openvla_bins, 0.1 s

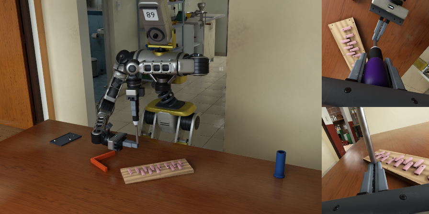R -118 180 1751, 93 16 -34, -37 32 -87, 2. L -116 21 1692, 3 94 33, 20 -33 92, 34. Base. Camera 829, -2 -94 -33

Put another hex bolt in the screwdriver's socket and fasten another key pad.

128 128 128 128 128 128 8 128 128 128 128 128 128 56 128 128 128
